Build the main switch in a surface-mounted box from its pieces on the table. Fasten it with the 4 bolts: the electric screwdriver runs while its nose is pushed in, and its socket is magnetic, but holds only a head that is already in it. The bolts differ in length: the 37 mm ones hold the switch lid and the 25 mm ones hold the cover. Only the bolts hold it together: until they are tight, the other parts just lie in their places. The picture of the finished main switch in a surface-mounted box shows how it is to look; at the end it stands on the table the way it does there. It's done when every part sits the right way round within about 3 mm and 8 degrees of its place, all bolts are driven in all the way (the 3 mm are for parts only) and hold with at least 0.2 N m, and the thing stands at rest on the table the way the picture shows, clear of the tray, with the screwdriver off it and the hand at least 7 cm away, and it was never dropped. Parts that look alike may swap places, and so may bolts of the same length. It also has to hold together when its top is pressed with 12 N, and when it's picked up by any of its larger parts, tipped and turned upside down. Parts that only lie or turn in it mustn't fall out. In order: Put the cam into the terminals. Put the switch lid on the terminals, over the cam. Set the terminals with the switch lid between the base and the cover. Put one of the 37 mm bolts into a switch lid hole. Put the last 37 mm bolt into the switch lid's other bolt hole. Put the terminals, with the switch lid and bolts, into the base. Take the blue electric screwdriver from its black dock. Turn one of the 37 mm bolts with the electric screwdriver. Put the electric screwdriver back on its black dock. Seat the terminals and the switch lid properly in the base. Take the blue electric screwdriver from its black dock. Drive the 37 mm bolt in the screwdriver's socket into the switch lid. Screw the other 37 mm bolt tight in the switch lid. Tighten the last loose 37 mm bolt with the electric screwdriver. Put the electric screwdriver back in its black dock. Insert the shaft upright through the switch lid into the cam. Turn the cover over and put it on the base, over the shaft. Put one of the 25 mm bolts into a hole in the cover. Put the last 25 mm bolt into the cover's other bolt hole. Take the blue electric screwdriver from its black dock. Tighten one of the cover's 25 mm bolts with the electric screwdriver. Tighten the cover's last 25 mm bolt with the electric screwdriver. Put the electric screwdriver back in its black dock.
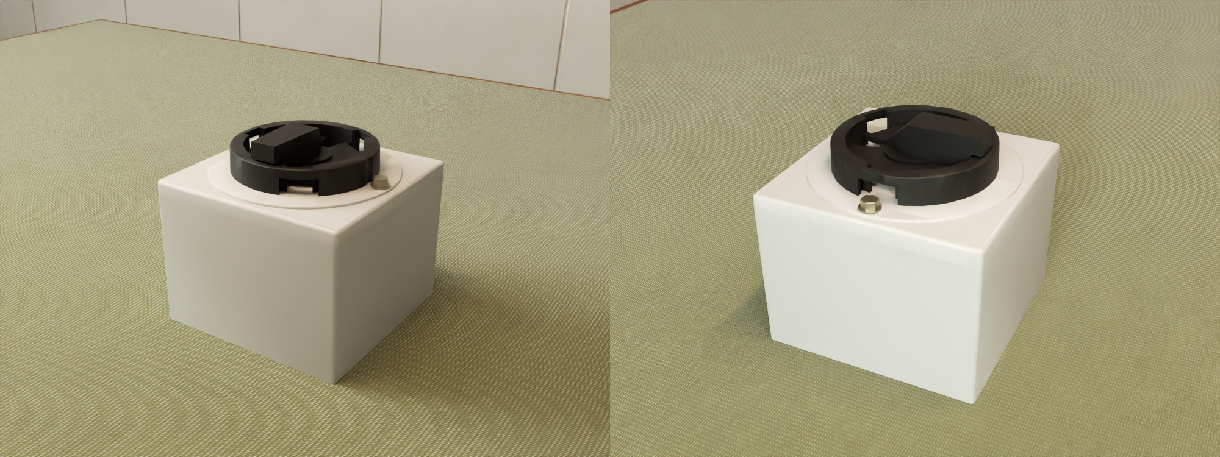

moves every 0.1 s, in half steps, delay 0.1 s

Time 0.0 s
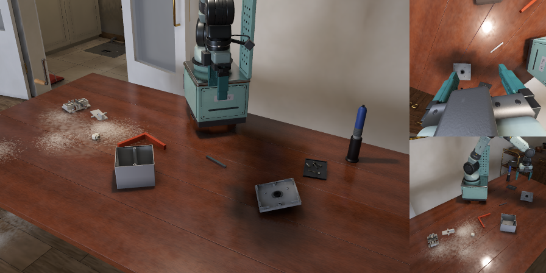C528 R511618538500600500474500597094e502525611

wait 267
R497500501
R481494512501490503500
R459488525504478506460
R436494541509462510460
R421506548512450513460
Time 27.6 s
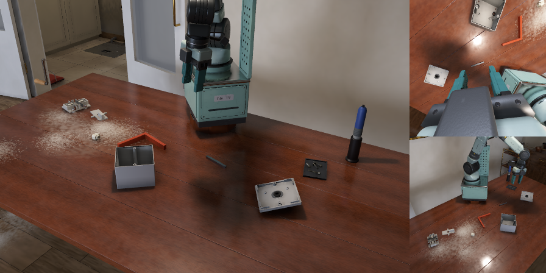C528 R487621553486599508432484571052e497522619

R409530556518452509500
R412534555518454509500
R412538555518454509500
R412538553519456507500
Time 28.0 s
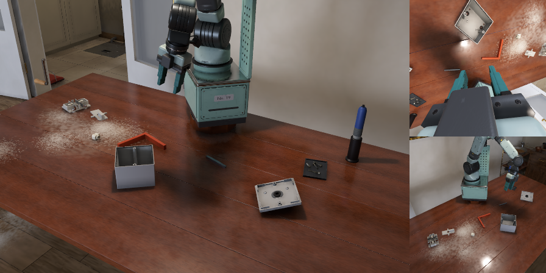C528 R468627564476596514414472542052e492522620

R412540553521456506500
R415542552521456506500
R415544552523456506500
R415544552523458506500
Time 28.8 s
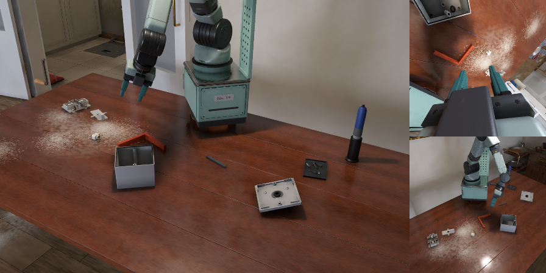C528 R432646586458588524410464474052e477529613

R423558546529460502500
R426562545529460502500
R429566542529462502500
R432570539532462501500
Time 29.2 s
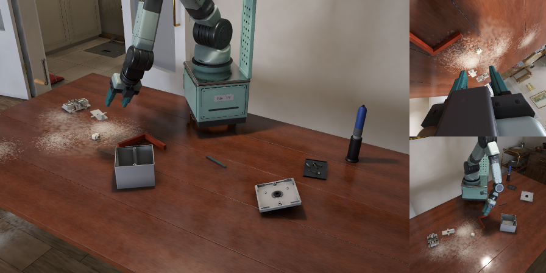C528 R417659596450582529422473443052e468539605

R436576536534462500500
R441582532532464501500
R450586526527470501500
R458588523523474500500
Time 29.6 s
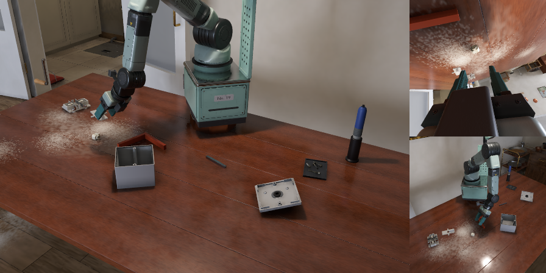C528 R405673603443576533438488422052e460551598

R469574516519480501500
R479556510513488500500
R490530505506494502500
hold
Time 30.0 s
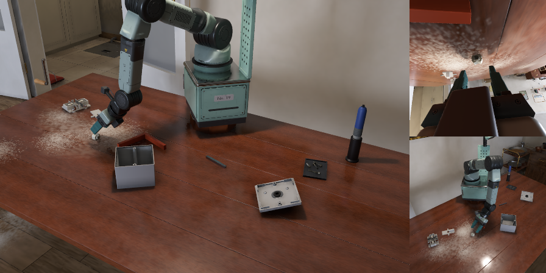C528 R398688607439571535450500413052e453567591

hold
hold
hold
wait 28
R498498499496500492500
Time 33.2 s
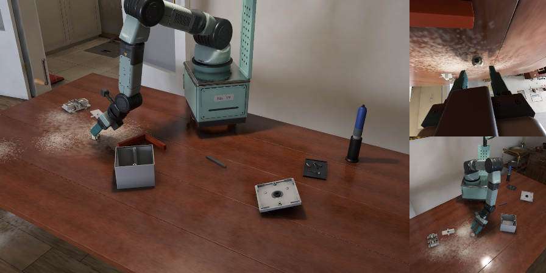C528 R398690608438570535451500413052e453569590

R496492501490500481500
R492490504483500470500
R491490507478502460500
R489494507476502455500e443456603
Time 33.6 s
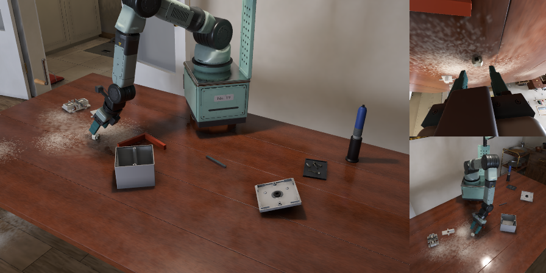C528 R397688608450582528451500413052e450563596

R485496505473500456500e420470643
R483496506475500459500
R482498508474500454500e417512674
R485500507473500452500e427538669
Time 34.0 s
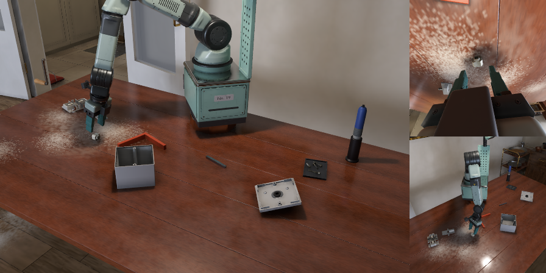C528 R394687609478597513450500413052e436557622

R486502510470500448500
R487504506471500447500
R490506505472500454500
R495508502479500465500
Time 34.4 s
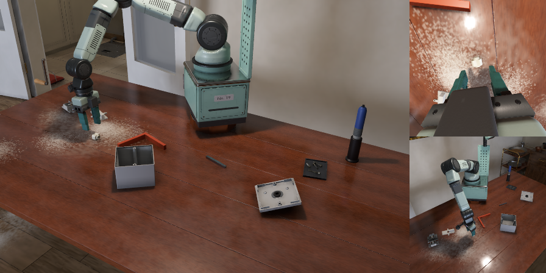C528 R391688611517598490450500414052e421574660

R499508502487500476500
R500504500493500489500
R502502501
hold
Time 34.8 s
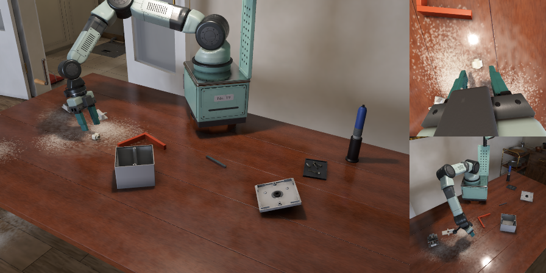C528 R391689611527595484450500414052e419581665

hold
hold
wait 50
R500500500501500503500
R503496499508500514500
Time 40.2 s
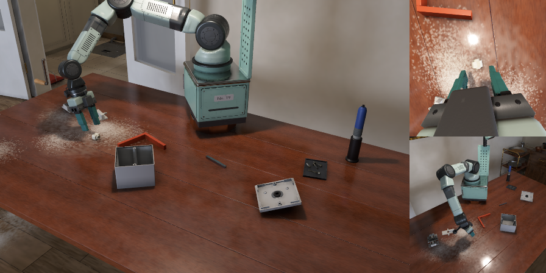C528 R391689611526595484450500414052e420580665

R505494498516500525500
R508494495523500536500
R510496495526500546500
R511496493529500549500
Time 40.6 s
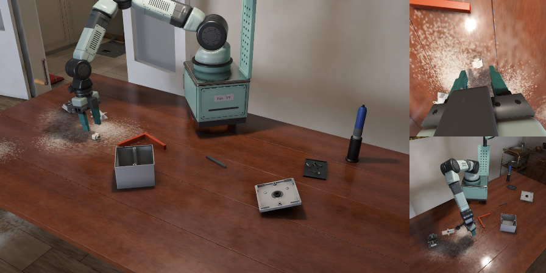C528 R392688610507600497450500414052e422571656

R513496494529500549500e569438329
R514498492527500548500e575464329
R514500492524500545500e577490341
R513502494525500543500
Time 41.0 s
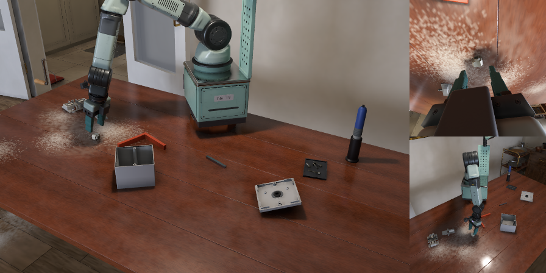C528 R395688609473595516450500414052e435558624

R514502492528500546500e576534364
R509504493529500549500
R507508494528500551500
R506510496526500546500
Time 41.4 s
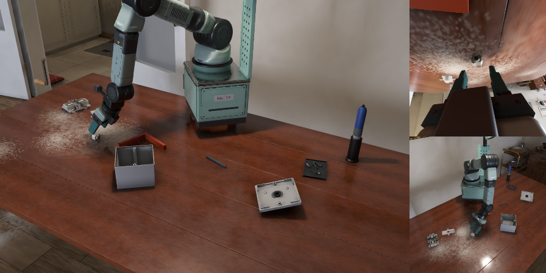C528 R397689608441573534450500413052e452567592

R503510497520500537500
R503508499514500524500
R501504498507500511500
hold
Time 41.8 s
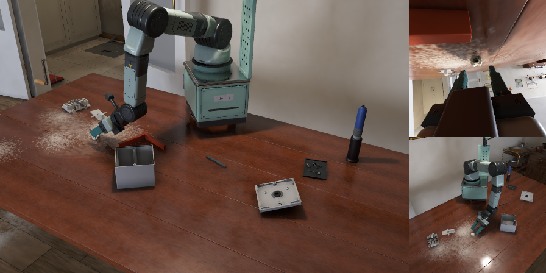C528 R397690607429557541450500413052e456577584

hold
hold
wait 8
R497508503500500500486
R486526510499500502500
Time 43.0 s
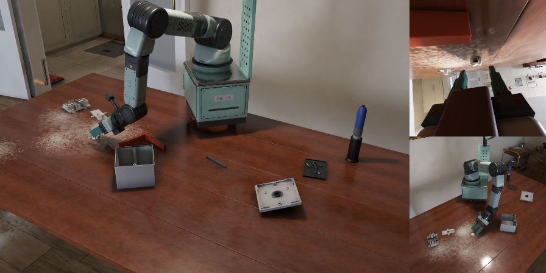C528 R397690607429557541450500413052e456577584

R478538513
R483532511
R490520505
R494512504
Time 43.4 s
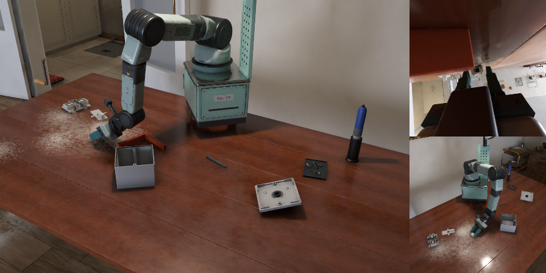C528 R394697609429557541450500413038e453584583

R495508502
hold
hold
hold
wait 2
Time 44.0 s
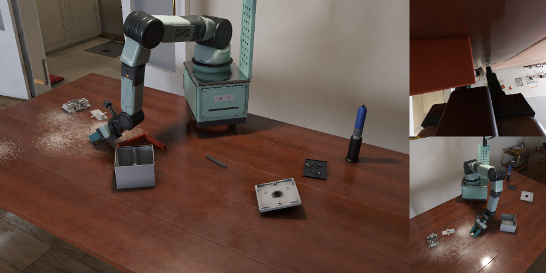C528 R393698610429557541450500413038e453585583

hold
hold
hold
hold
R498502499500500500462
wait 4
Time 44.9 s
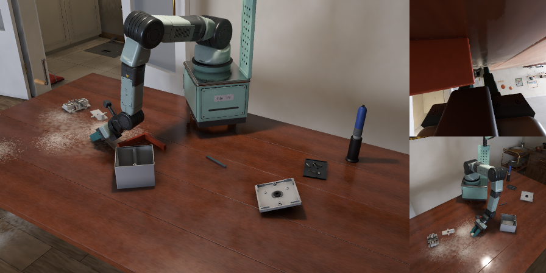C528 R393698610429557541450500413027e453585583

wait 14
R499494508500502500500
R499484521503506497500
R496472545507514494500
R497464571512524490500
R500462594514532486500
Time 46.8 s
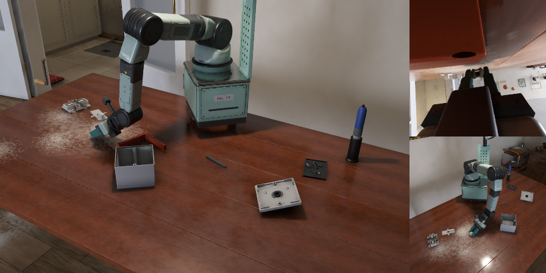C528 R393695614432557546446503416027e451582585

R506464606515538482500
R514468612513540477500
R525472611510544472500
R538476612505548468500
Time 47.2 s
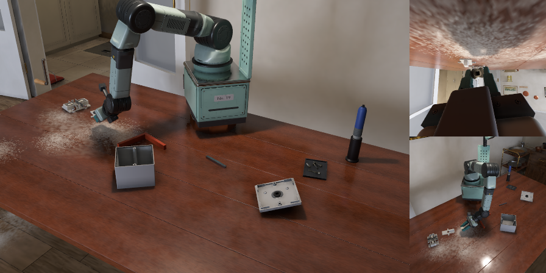C528 R395687638458560568426521436027e441572600

R549482605500550464500
R557490593492550459500
R562498580484552458500
R561504565477550459500
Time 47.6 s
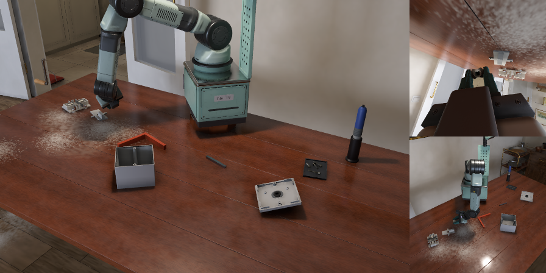C528 R404683657495566575417539460027e433567617

R556506546469548463500
R548510531460546468500
R537514516454544475500
R521518506449540483500
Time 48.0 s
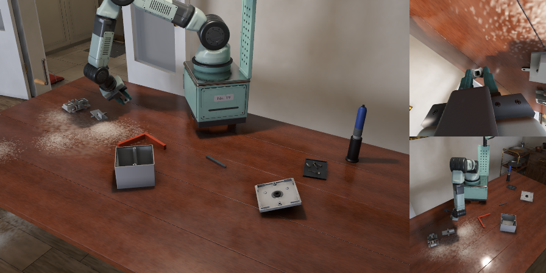C528 R417685668540577549419555479027e425565651

R508520501444540490500
R492520499442538500500
R477520500443536509500
R460520505443534517500
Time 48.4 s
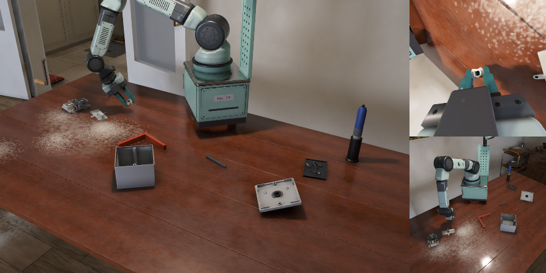C528 R418689668552586503416551481027e427569681

R445520512446534525500
R432518524451532535500
R422518538455532541500
R424518545463528542500
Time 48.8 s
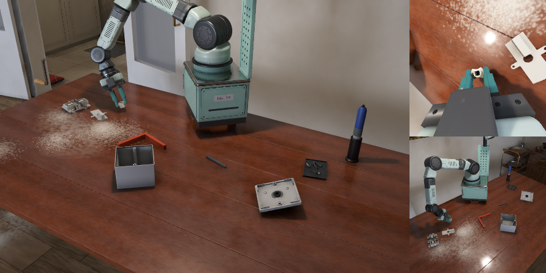C528 R406693671529587460404526487027e438578708

R432518547474524537500
R453516534484518526500
R477516517493510514500
R492516505497504508500
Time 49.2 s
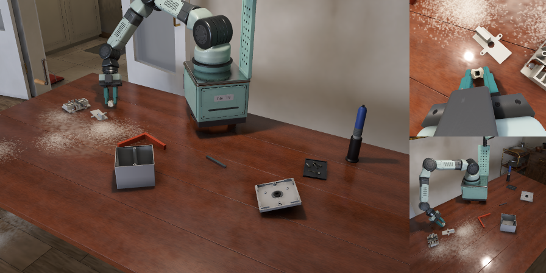C528 R393696680502582443400502499027e446587721

R495512502499500504515
R497508501499500502508
R500504500
hold
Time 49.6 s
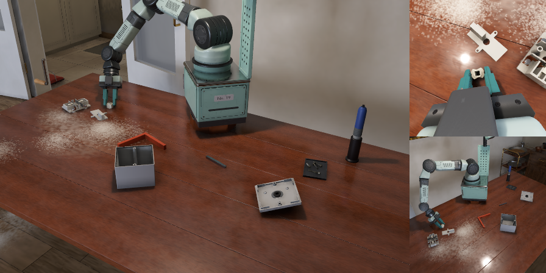C528 R393698680500582442400500500042e447589721

hold
hold
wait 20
R500498500
R500484506501502498500
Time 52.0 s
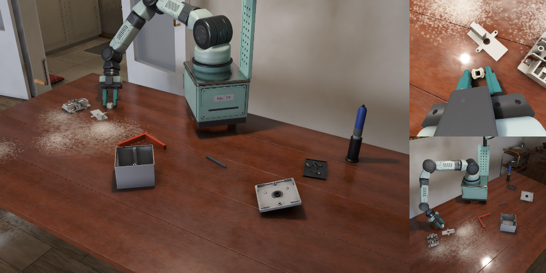C528 R393698680500582442400500500035e447589721

R500466513503504497500
R500462513507512492500
R500470506510524484500
R500476500515536478500
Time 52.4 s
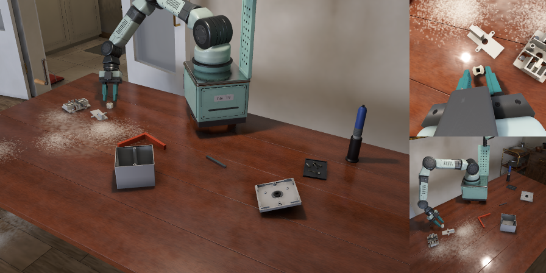C528 R393691682500584446401506510035e447581719

R500482500520546473500
R499482497523552472500
R499484497524556475517
R501484498523556477500
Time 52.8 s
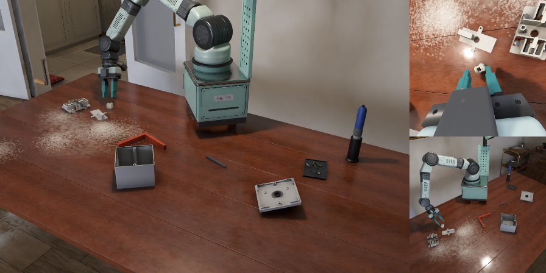C528 R393688682500591458411519541035e443572711

R501484496523556479500
R499486496524558481500
R501490496523558483500
R500490494524560486500
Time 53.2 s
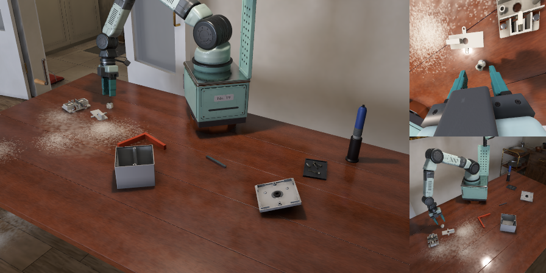C528 R393685681499597474439520577052e438561695

R499490496524558487500
R500492494522558491500
R499496496524558494500
R501500496520550497500
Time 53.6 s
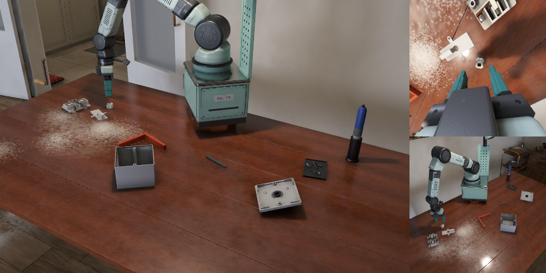C528 R393684680500600491478509597052e434555677

R499504497516536497500
R500504500507520498500
R500502500503508499500
R499500502
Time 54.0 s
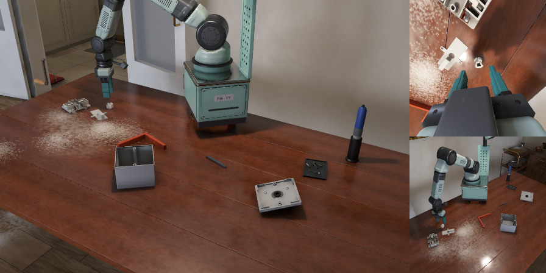C528 R393684680500600500501500600052e431555665

hold
hold
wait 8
R500500500500500500472
R500512500
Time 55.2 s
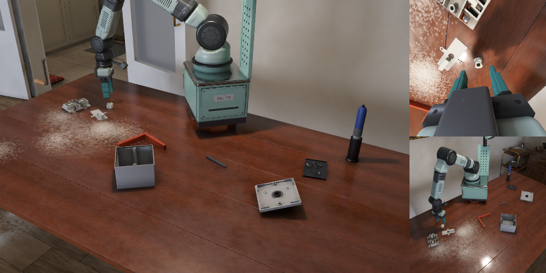C528 R393684680500600500500500600052e431555665

R502528501
R501542503500498500500
R499544504
R499538502
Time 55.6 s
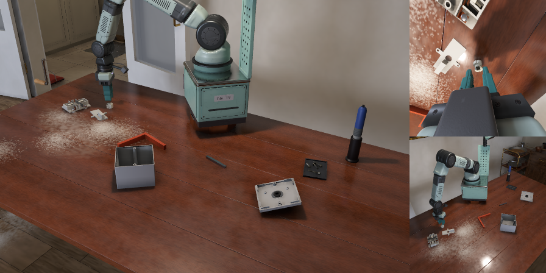C528 R393692680501600500499500600024e428561666

R500528500
R500516500
hold
hold
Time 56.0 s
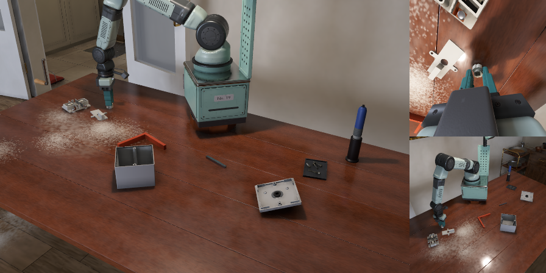C528 R393695680500600500499500600024e426564667

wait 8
R500500500500500500476
hold
hold
hold
hold
